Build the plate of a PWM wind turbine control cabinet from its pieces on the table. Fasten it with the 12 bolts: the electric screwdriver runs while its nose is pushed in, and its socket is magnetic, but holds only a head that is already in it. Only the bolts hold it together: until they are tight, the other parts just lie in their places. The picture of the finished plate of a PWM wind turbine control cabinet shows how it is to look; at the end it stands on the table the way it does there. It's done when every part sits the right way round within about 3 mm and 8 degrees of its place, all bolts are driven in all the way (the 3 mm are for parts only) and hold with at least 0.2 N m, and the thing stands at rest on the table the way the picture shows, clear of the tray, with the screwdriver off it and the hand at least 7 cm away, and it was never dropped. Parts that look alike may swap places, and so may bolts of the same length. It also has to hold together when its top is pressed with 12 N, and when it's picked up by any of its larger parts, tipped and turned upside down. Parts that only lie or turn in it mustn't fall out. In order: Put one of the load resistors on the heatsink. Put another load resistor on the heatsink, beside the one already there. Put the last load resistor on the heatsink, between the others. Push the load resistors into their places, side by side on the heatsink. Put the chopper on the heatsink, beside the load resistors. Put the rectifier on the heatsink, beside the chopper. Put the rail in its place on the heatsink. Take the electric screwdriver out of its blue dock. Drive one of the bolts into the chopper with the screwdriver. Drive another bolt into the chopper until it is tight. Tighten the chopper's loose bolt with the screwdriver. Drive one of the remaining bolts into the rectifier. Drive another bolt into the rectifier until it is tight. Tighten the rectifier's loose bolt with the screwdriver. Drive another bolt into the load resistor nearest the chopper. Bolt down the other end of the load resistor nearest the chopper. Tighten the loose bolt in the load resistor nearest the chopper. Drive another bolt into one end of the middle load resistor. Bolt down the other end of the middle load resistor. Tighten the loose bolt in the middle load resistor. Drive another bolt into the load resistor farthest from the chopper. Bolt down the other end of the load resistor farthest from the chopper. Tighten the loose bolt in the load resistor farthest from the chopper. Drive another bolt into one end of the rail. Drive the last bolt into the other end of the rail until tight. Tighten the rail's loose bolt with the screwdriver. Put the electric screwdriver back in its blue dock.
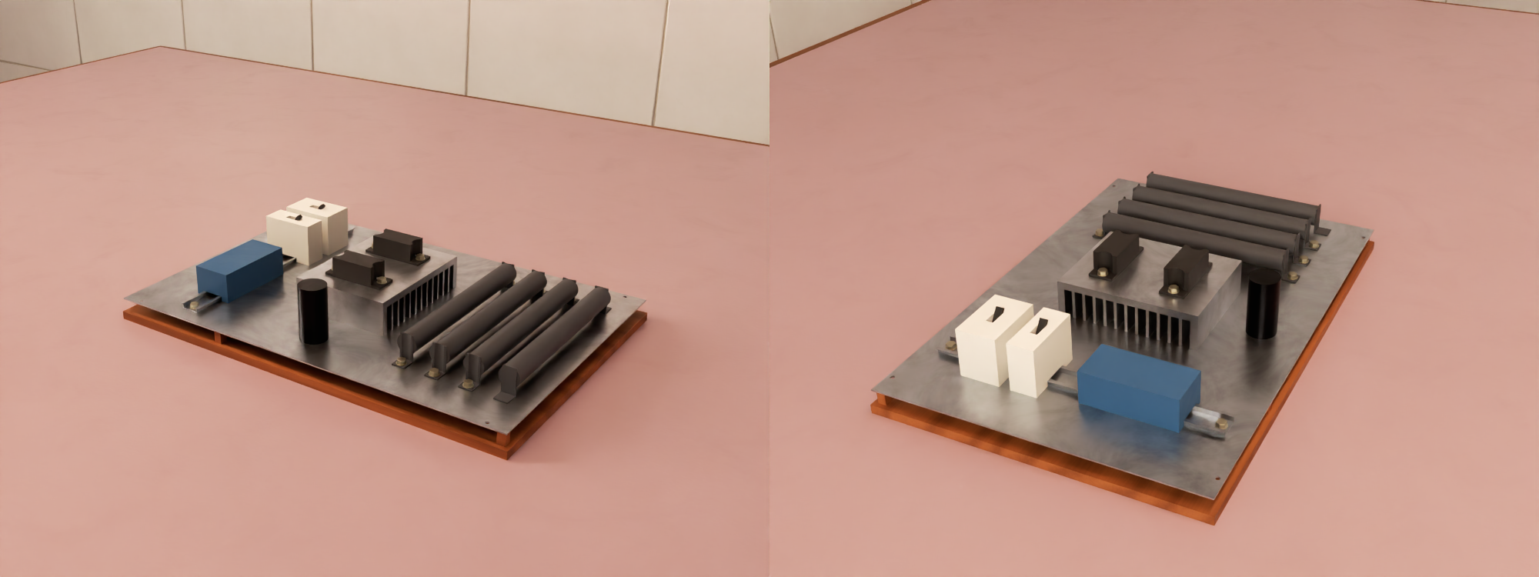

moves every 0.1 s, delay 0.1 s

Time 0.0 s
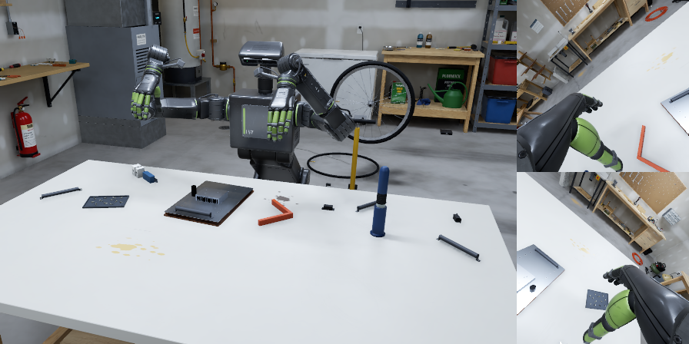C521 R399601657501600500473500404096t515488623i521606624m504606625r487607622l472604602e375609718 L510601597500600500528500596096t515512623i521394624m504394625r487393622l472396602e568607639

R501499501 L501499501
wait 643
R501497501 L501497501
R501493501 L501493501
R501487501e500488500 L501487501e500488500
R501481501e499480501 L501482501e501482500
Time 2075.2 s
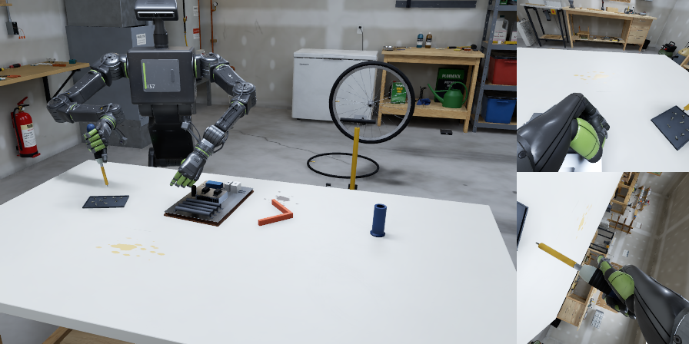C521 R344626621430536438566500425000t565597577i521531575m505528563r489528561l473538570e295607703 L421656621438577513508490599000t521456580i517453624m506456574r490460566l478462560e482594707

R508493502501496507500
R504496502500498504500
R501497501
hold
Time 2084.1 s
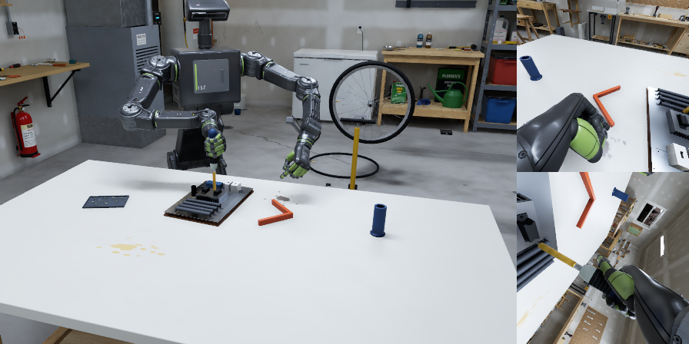C521 R450628615456527414590509457000t565597577i521531575m505528563r489528561l473538570e375608675 L519656640437577491474490596000t521456580i517453624m506456574r490460566l478462560e547594741

hold
hold
hold
hold
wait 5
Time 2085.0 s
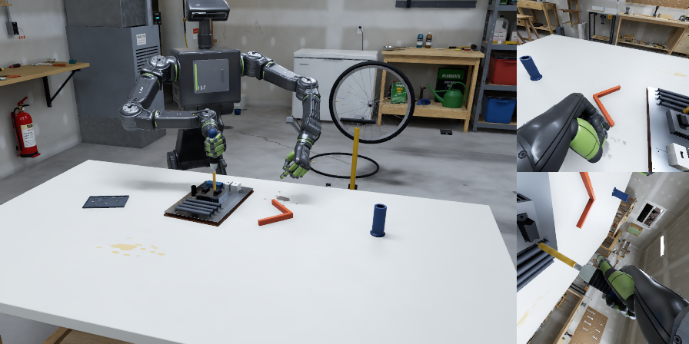C521 R450628615456527414590509457000t565597577i521531575m505528563r489528561l473538570e375608675 L519656640437577491474490596000t521456580i517453624m506456574r490460566l478462560e547594741

hold
hold
hold
hold
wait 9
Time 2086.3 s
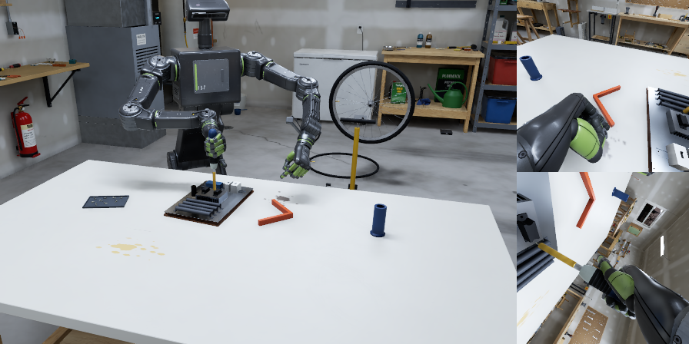C521 R450628615456527414590509457000t565597577i521531575m505528563r489528561l473538570e375608675 L519656640437577491474490596000t521456580i517453624m506456574r490460566l478462560e547594741

hold
hold
hold
hold
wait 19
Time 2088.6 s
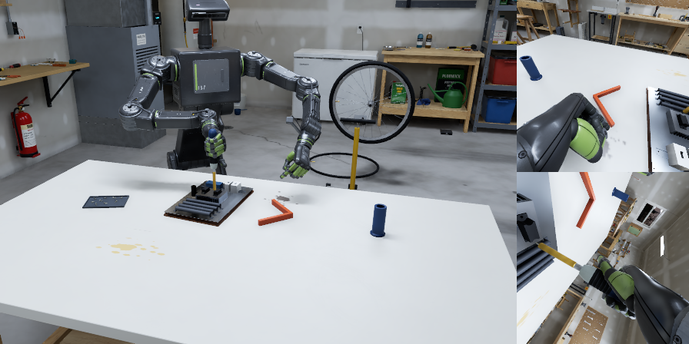C521 R450628615456527414590509457000t565597577i521531575m505528563r489528561l473538570e375608675 L519656640437577491474490596000t521456580i517453624m506456574r490460566l478462560e547594741

hold
hold
hold
hold
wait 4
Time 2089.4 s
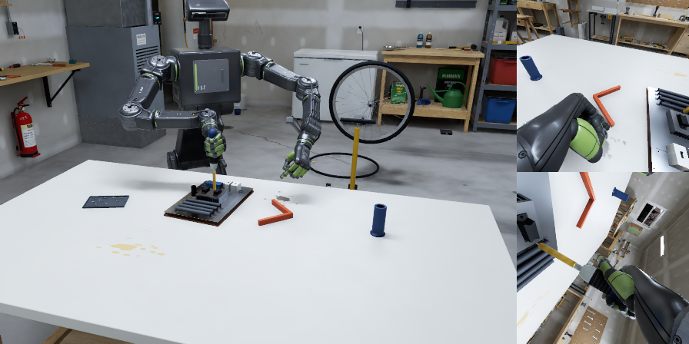C521 R450628615456527414590509457000t565597577i521531575m505528563r489528561l473538570e375608675 L519656640437577491474490596000t521456580i517453624m506456574r490460566l478462560e547594741

hold
hold
hold
hold
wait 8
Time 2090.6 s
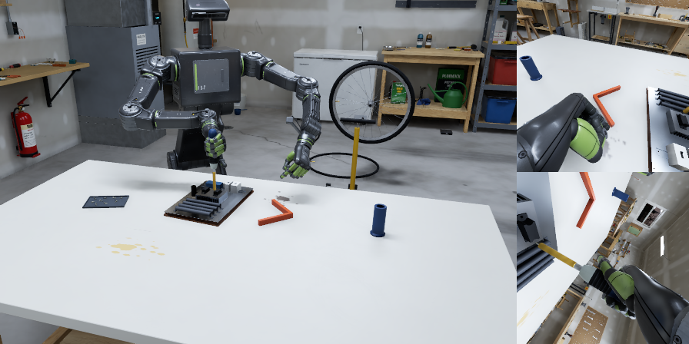C521 R450628615456527414590509457000t565597577i521531575m505528563r489528561l473538570e375608675 L519656640437577491474490596000t521456580i517453624m506456574r490460566l478462560e547594741

hold
hold
hold
hold
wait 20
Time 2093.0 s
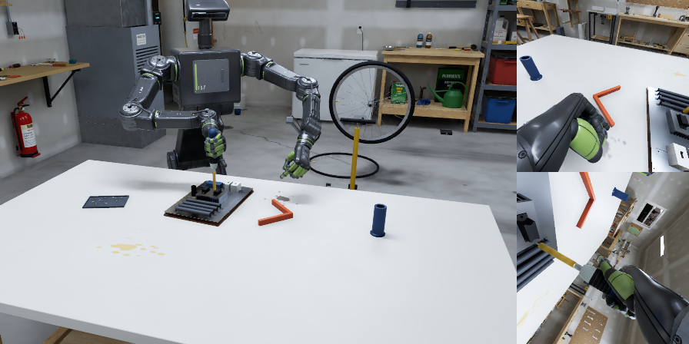C521 R450628615456527414590509457000t565597577i521531575m505528563r489528561l473538570e375608675 L519656640437577491474490596000t521456580i517453624m506456574r490460566l478462560e547594741

hold
hold
hold
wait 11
R500501501
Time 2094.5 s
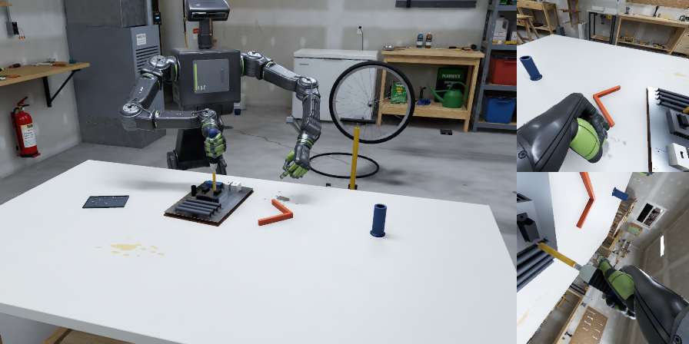C521 R450628615456527414590509457000t565597577i521531575m505528563r489528561l473538570e375608675 L519656640437577491474490596000t521456580i517453624m506456574r490460566l478462560e547594741

R500505501
R500506501
R499504500500501500500
R499502501
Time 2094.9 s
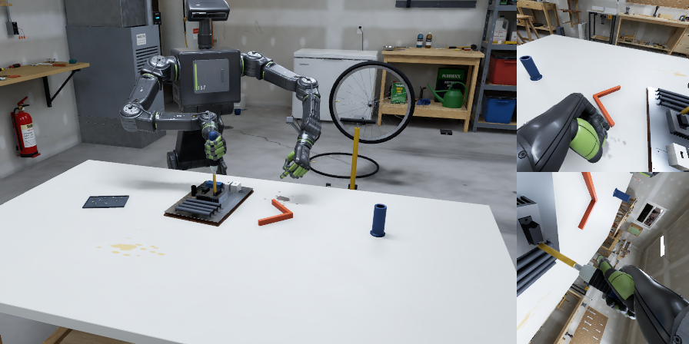C521 R450631615456527415590509456000t565597577i521531575m505528563r489528561l473538570e375609676 L519656640437577491474490596000t521456580i517453624m506456574r490460566l478462560e547594741

hold
R500499501
R500499501
hold
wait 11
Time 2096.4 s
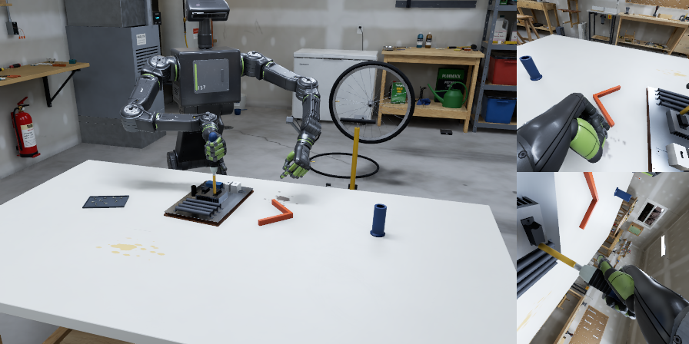C521 R450632615455527415589509456000t565597577i521531575m505528563r489528561l473538570e376610676 L519656640437577491474490596000t521456580i517453624m506456574r490460566l478462560e547594741

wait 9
R499498502
R500498503
hold
R500498502
hold
